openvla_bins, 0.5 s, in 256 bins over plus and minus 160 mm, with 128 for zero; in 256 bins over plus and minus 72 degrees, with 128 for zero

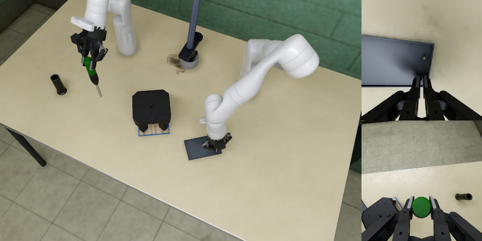R -341 -218 1161, -28 83 49, -85 -45 28, 31. L 156 113 1332, 12 50 86, 94 -33 6, 5. Camera 1987, 1 -52 -85

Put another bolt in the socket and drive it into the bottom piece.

128 128 128 128 128 128 0 124 125 127 128 128 128 15
